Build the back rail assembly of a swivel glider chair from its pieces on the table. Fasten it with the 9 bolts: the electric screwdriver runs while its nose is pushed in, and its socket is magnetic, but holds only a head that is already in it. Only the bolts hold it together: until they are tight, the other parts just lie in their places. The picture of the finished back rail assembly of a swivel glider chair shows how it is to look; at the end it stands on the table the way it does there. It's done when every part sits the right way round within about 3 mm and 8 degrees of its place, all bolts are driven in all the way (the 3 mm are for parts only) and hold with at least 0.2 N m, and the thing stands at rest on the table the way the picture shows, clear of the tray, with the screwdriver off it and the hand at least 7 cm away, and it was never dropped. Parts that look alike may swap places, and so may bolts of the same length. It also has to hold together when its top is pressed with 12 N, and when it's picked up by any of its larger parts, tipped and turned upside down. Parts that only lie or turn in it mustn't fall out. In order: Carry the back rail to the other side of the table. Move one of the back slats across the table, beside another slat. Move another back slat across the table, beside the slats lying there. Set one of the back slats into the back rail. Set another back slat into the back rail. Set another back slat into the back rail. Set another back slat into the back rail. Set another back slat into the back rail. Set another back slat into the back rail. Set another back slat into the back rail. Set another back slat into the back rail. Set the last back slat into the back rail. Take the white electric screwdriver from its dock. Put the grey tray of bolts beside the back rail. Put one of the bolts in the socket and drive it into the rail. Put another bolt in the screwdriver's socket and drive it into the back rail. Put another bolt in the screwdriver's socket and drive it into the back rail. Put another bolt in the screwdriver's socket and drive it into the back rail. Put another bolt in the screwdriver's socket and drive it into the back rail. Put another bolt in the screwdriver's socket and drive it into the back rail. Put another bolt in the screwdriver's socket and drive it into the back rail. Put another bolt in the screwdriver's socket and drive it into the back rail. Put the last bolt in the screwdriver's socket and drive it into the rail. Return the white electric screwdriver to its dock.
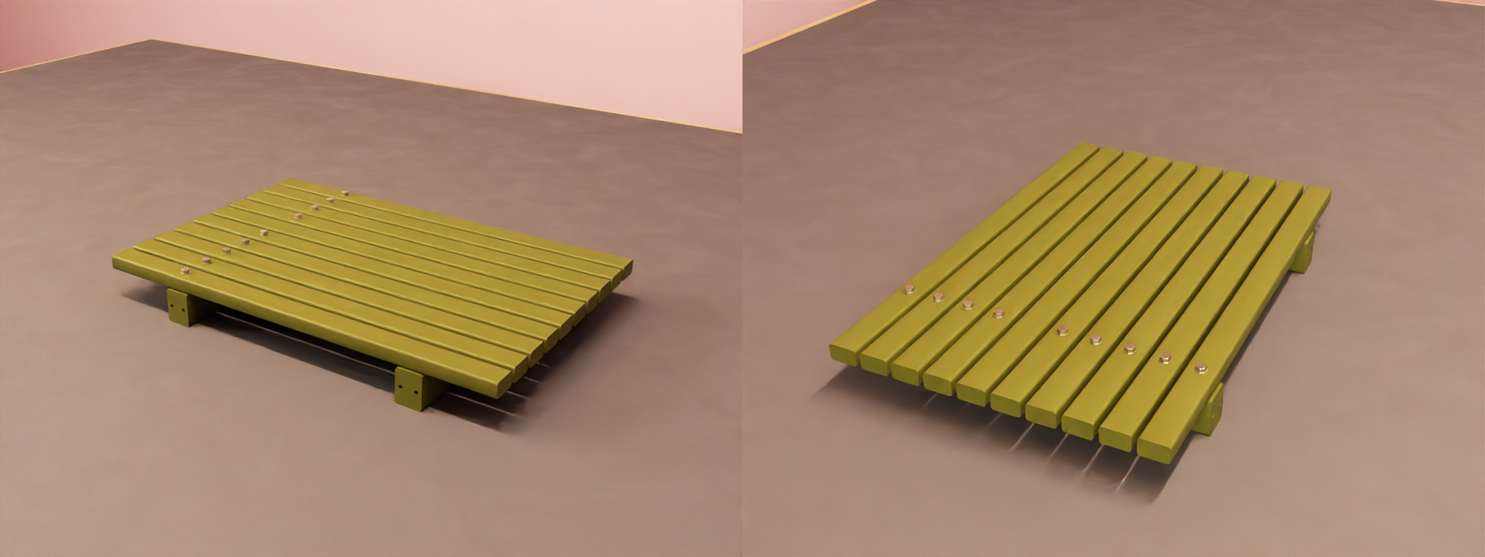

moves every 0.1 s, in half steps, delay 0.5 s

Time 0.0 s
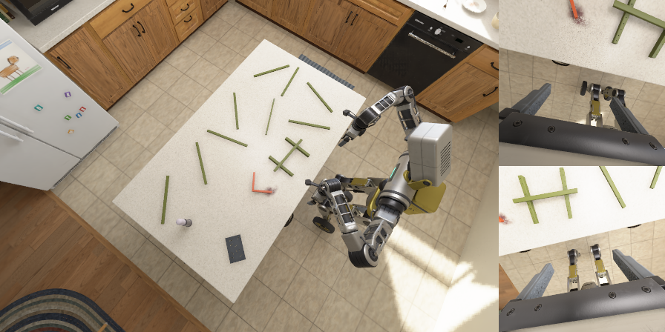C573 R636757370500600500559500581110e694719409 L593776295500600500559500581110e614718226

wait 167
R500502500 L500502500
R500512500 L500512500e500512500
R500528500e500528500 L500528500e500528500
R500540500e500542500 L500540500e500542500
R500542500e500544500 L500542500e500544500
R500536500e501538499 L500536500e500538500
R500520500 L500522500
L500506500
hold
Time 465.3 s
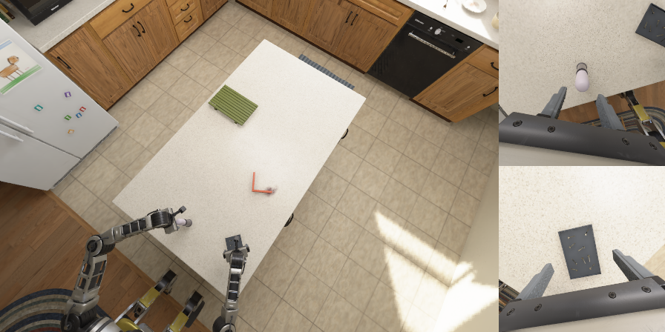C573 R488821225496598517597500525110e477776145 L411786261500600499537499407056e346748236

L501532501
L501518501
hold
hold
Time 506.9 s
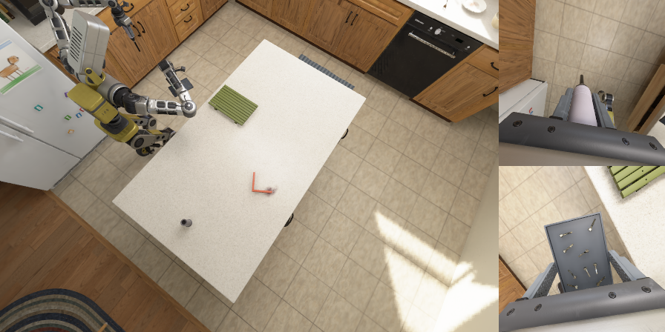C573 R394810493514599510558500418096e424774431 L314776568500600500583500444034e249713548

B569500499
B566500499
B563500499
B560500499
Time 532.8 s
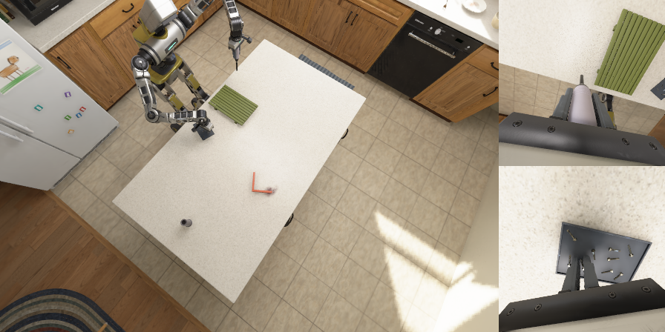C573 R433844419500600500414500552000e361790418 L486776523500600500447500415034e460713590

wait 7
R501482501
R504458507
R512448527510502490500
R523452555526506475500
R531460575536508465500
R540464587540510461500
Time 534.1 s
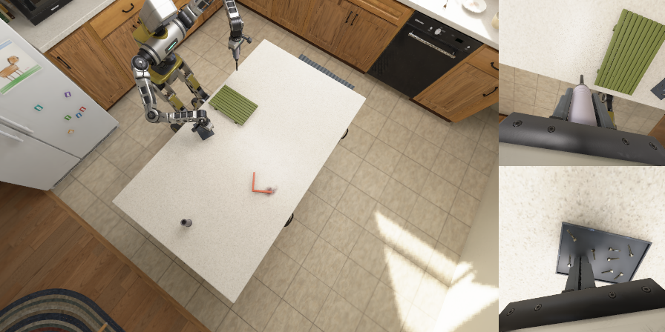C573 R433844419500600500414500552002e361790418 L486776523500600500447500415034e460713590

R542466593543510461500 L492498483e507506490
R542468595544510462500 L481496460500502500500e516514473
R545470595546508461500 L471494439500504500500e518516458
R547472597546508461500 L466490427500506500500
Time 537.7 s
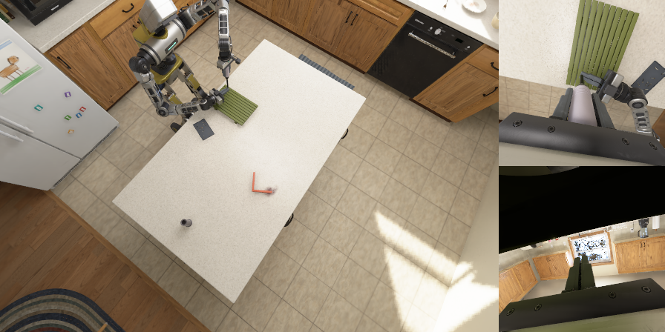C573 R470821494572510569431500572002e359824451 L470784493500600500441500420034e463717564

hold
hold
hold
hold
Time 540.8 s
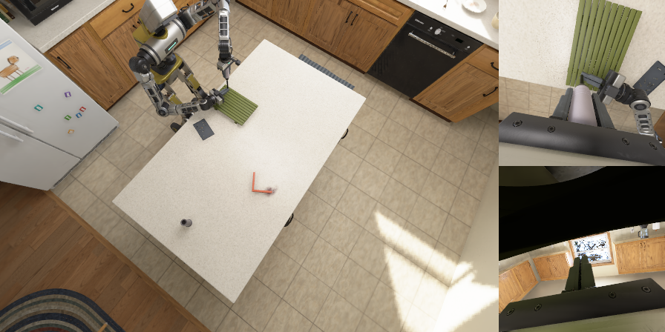C573 R470822494572510569431500572002e359824451 L470786493500600500441500420034e464718564

hold
hold
hold
L500504500
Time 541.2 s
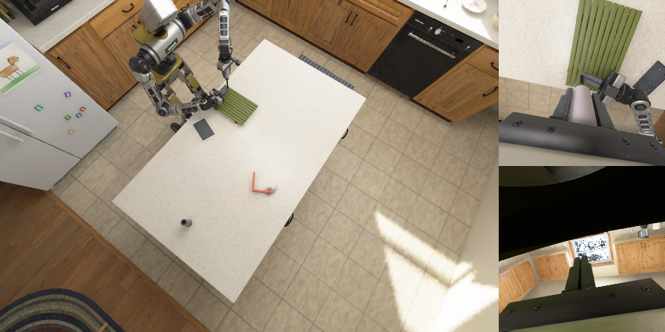C573 R470822494572510569431500572002e359824451 L470786493500600500441500420034e464718564

L499498499
R500498500501500499514 L499496499
R500498500501500499510
hold
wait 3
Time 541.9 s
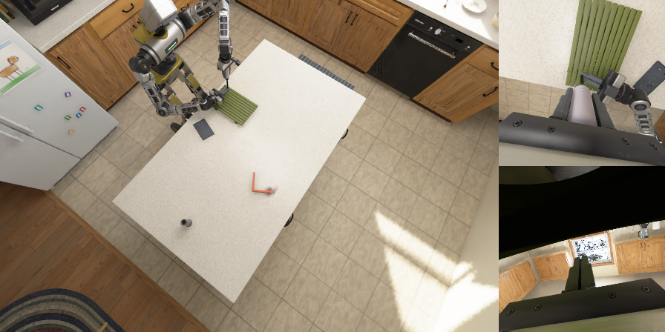C573 R470822494572510569431500572002e359824451 L470786493500600500441500420034e464718564

R494502494499500501500
R483500477497500503500
R482502464490500510500
R502512467478498524500
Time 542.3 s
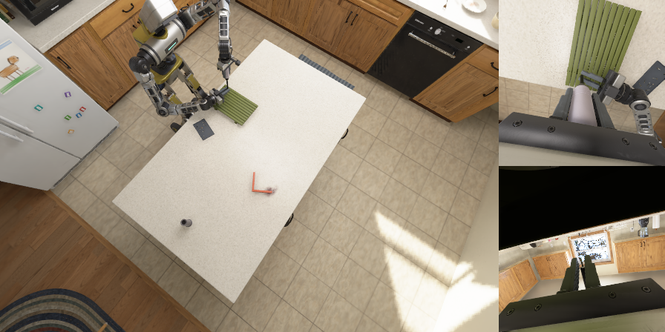C573 R470821494572509569431500572012e359824452 L470786493500600500441500420034e464718564

R527522485470500532500 L507500507
R546524516471502531500 L519506526
R553520540476500527500 L529514541
R552512547480500522500 L529520544
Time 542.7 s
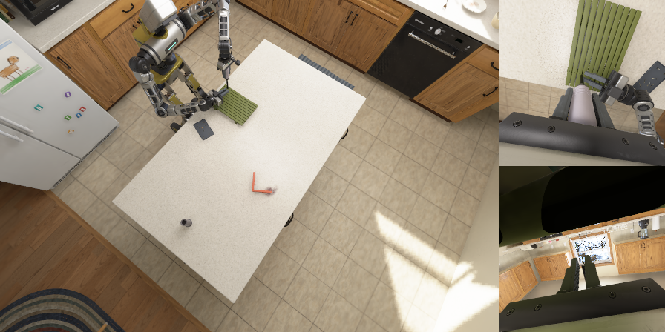C573 R468822490572514568431500572012e357823448 L470786493500600500441500420034e464718564

R543512542481500518488 L524524536
R533516532486500514500 L512530521e507508513
R524520519490500510500 L506532509
R511522509 L500528503
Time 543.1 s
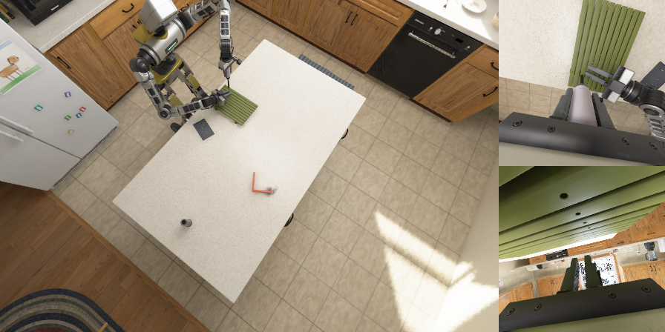C573 R475826491566540564431500572012e366816442 L473787496500600500441500420034e465718566

R503518503 L500518500
R500512500 L500508500
R500504500500500500500
hold
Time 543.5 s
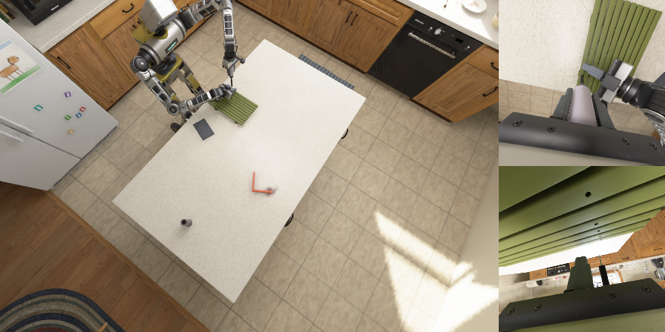C573 R484829499560556558431500572000e382811446 L477794503500600500441500420034e467721572

hold
R500498500
hold
hold
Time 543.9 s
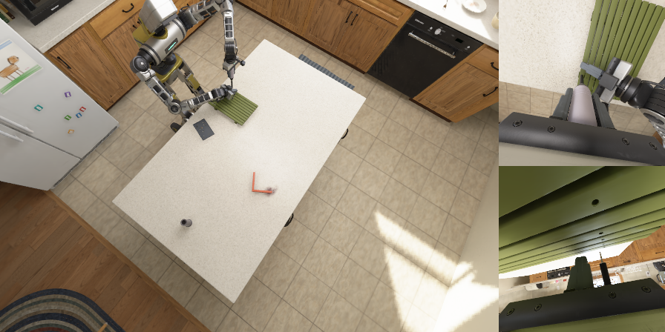C573 R485833500559557557431500572000e383811448 L477798503500600500441500420034e468723572

hold
hold
hold
hold
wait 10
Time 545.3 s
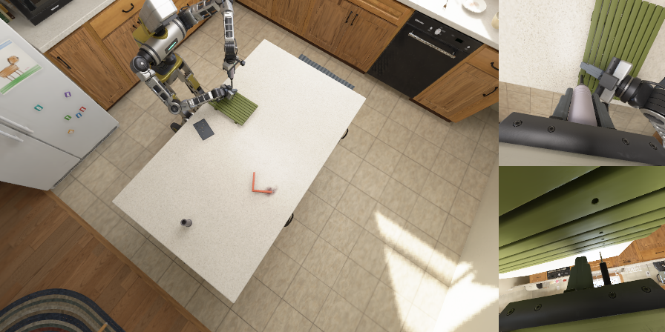C573 R485833500559557557431500572000e384811448 L477797503500600500441500420034e468723572

hold
hold
hold
hold
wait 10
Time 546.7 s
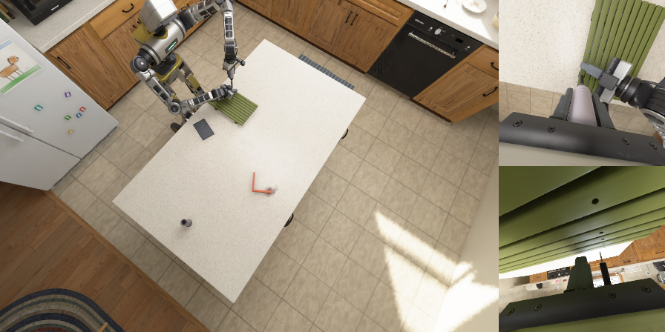C573 R485833500559557557431500572000e384811448 L477797503500600500441500420034e468723572

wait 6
L493500504
L487502507
L490502507
L497502503
L500504500
L500506500
L500506500
L499508501
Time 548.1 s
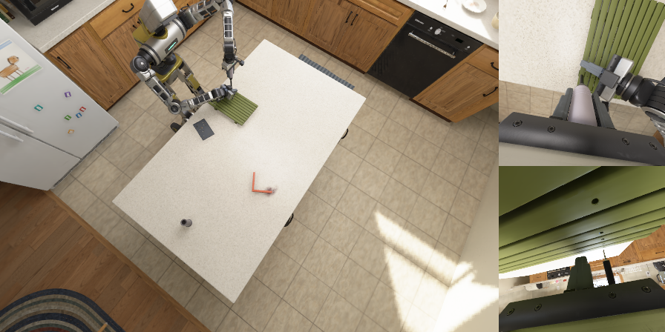C573 R485833500559557557431500572000e384811448 L475798504500600500441500420034e468722573

hold
L499508501
hold
hold
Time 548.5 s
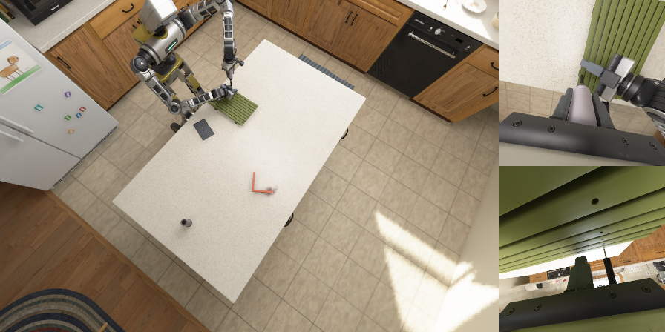C573 R485832500559557557431500572000e384811448 L475799504500600500441500420034e468723573

hold
hold
L501500499
hold
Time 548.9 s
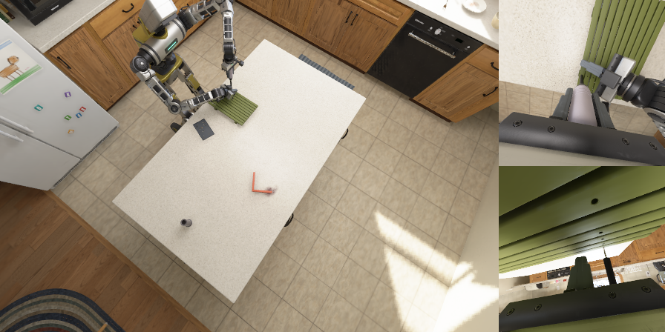C573 R485833500559557557431500572000e384811448 L475799504500600500441500420034e468723573

hold
hold
hold
hold
L500500500
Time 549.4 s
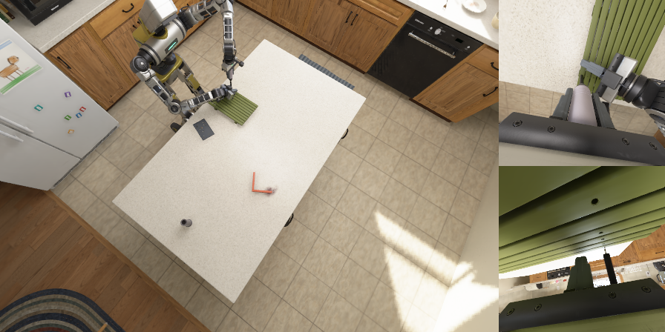C573 R485833500559557557431500572000e384811448 L475801504500600500441500420034e469724573

L501504501
L501508501
L501510501
L500510500
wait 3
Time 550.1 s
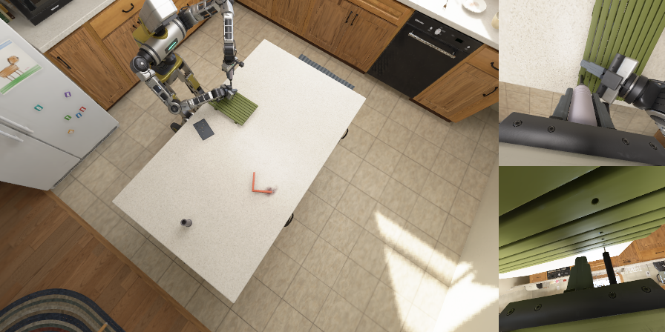C573 R485833500559557557431500572000e384811448 L475802504500600500441500420034e469724573

L501506501
hold
hold
hold
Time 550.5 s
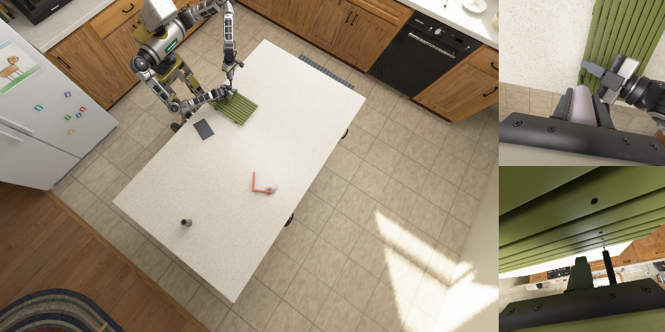C573 R485832500559557557431500572000e384811448 L475802504499600500441500420034e469724572

hold
hold
hold
hold
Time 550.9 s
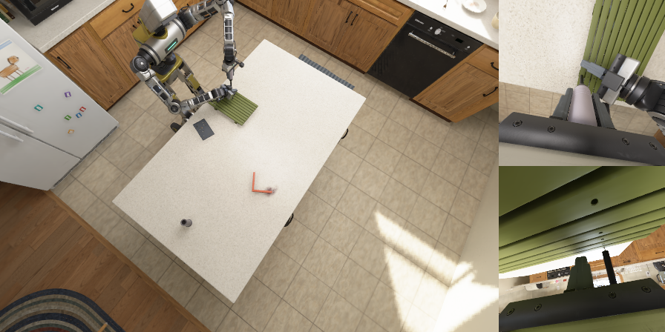C573 R485833500559557557431500572000e384811448 L475802504499600500441499420034e469724573

hold
hold
hold
hold
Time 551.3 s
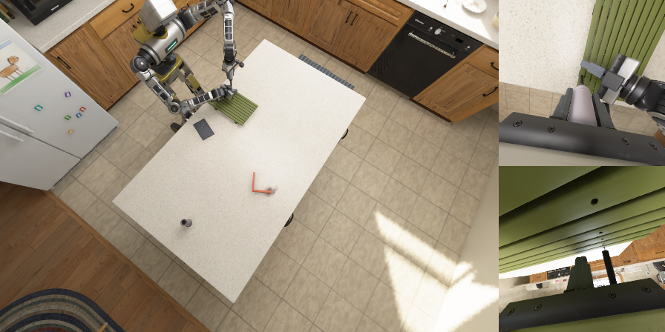C573 R485833500559557557431500572000e384811448 L475802504499600500441499420034e469724573

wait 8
Le517532509
L500496500
L501490501
L500490500
L500490500
hold
hold
hold
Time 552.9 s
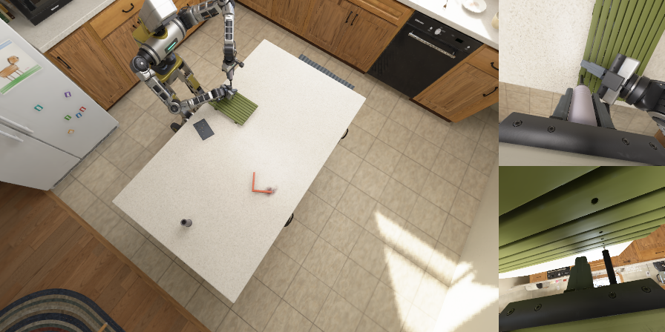C573 R485832500559557557431500572000e383811448 L475802504499600500441500420034e471728574

hold
hold
L500502500
L500504500
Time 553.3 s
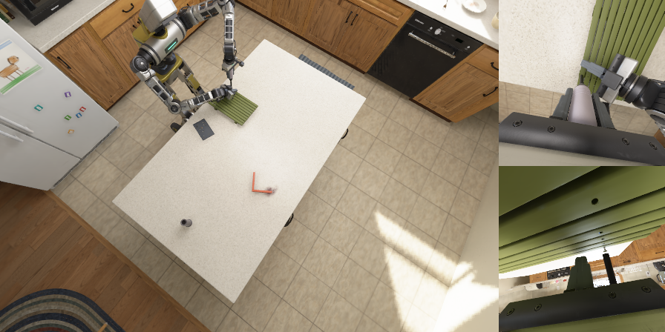C573 R485833500559557557431500572000e384811448 L476801504500600500441500420034e471728574

L500504500
L500506500
L500508500
hold
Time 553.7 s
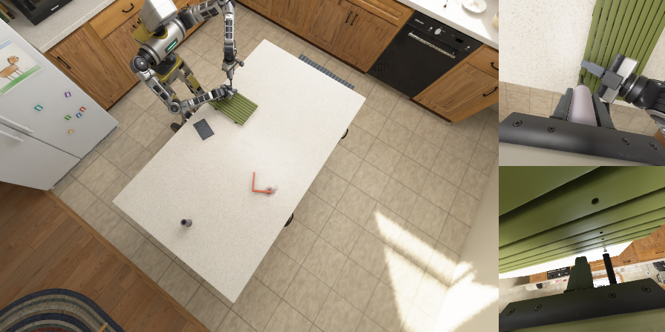C573 R485833500559557557431500572000e384811448 L476801504500600500441500420034e471728574

hold
L501508501
hold
hold
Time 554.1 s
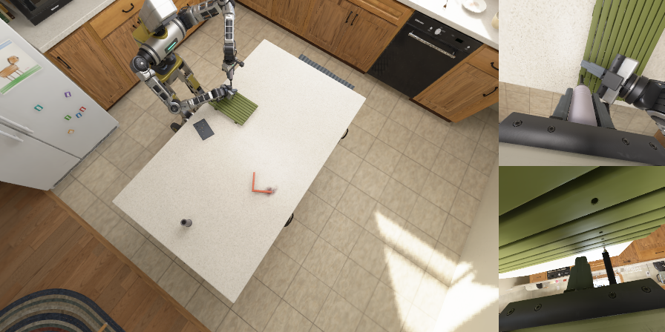C573 R485832500559557557431500572000e384811448 L476801504500600500441500420034e471728574

L499508501
hold
hold
hold
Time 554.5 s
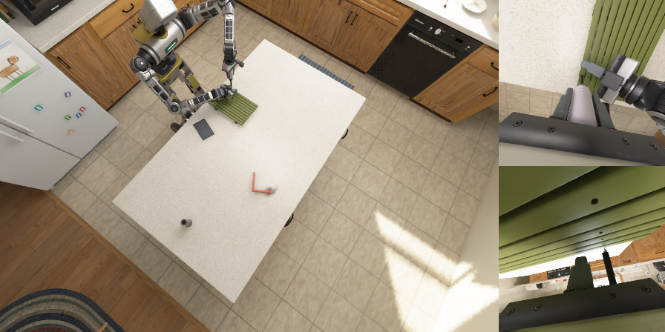C573 R485832500559557557431500572000e383811448 L476802504500600500441500420034e471728574

L503506503
hold
hold
hold
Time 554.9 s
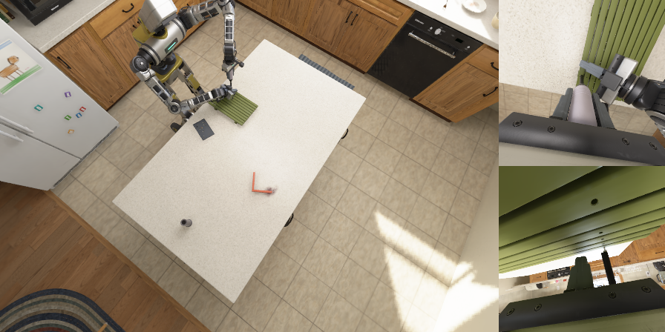C573 R485832500559557557431500572000e383811448 L475802504499600499441498420034e471729574

hold
hold
hold
L499508501
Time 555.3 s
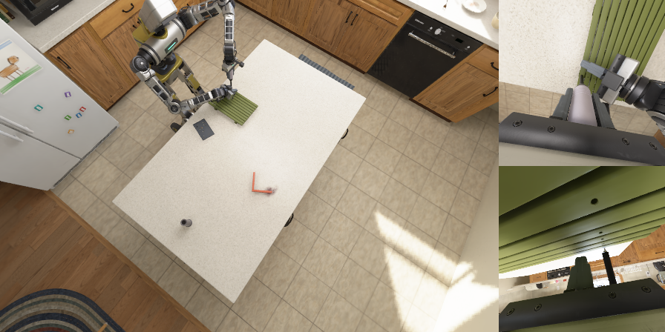C573 R485832500559557557431500572000e383811448 L475802504499600499441499420034e471728574

hold
L501508504
hold
hold
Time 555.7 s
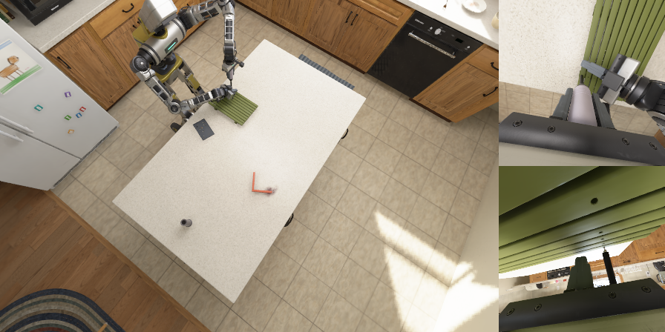C573 R485832500559557557431500572000e384811448 L476802504500600500441500420034e471728574

hold
Le513532507
hold
hold
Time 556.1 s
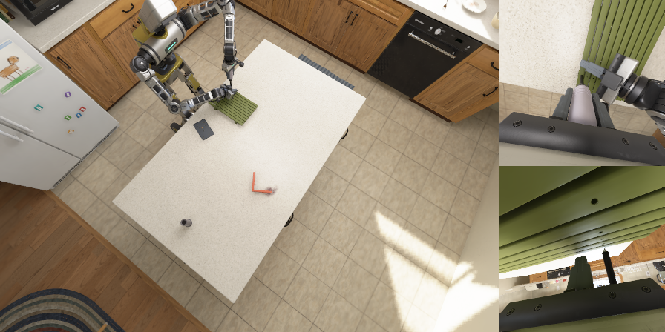C573 R485832500559557557431500572000e383811448 L475802504499600499441499420034e471729574

hold
hold
hold
hold
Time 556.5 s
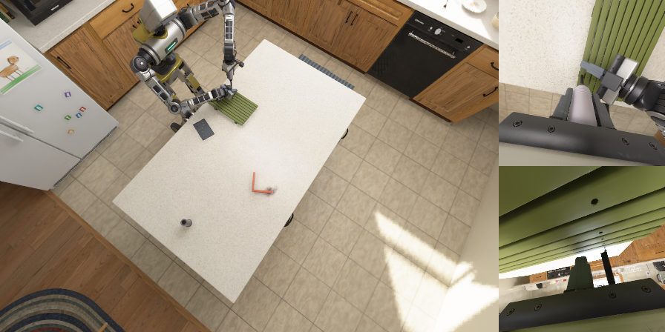C573 R485833500559557557431500572000e384811448 L475802504500600499441499420034e473732575

hold
hold
hold
L501506504e510528502
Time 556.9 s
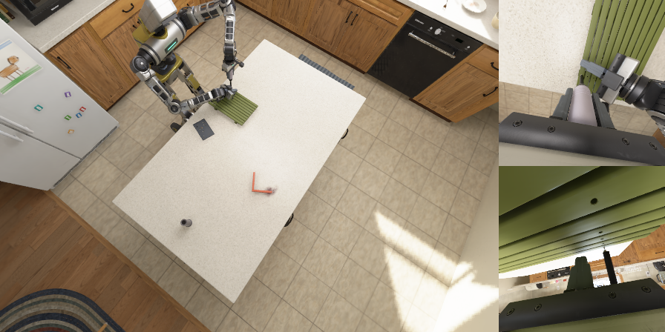C573 R485832500559557557431500572000e384811448 L475802504499600500441499420034e473732575

L501496504
L504490504
L501492501
hold
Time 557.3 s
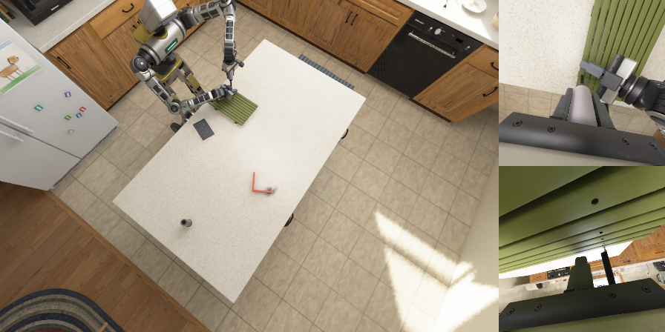C573 R485832500559557557431500572000e384811448 L475802504500600498441498420034e473732575

hold
hold
hold
hold
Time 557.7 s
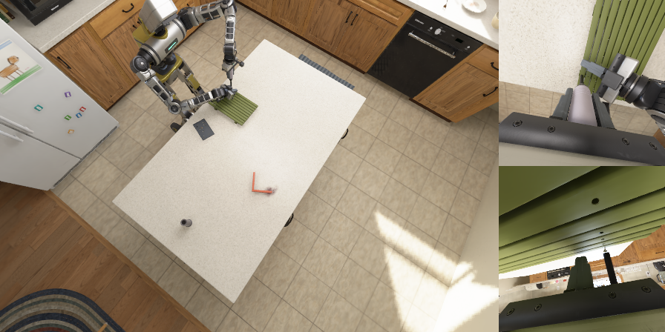C573 R485833500559557557431500572000e384811448 L476801505500600500441500420034e474735576

hold
L500502500
L500508500
L500510500
L500508500
L500510500
hold
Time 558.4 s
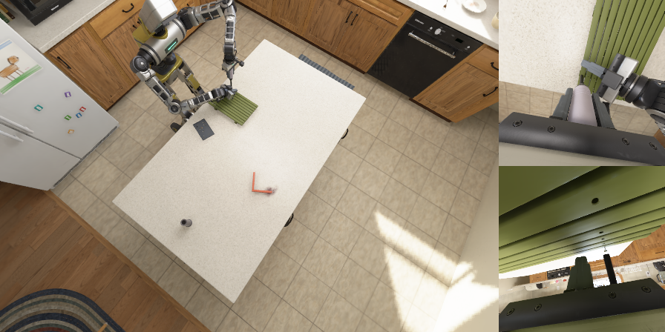C573 R485833500559557557431500572000e384811448 L476800505500600500441500420034e474735576

hold
hold
L500506503
hold
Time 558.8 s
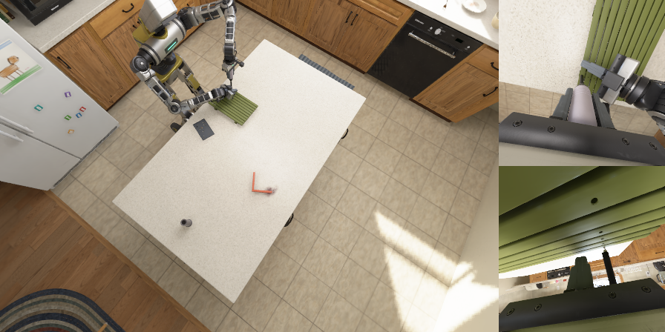C573 R485832500559557557431500572000e384811448 L476802505500600500441500420034e474736576

L501508504
L500510503
hold
hold
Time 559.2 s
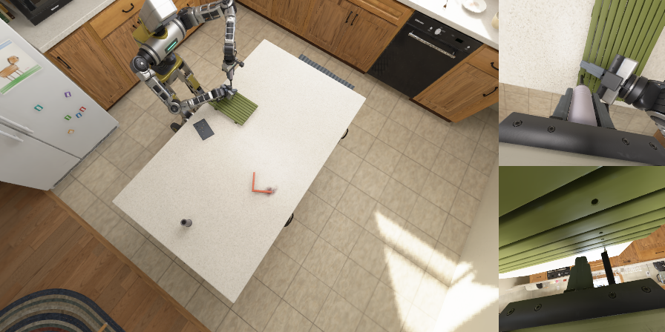C573 R485833500559557557431500572000e384811448 L475802504500600499441499420034e474736576

hold
hold
hold
hold
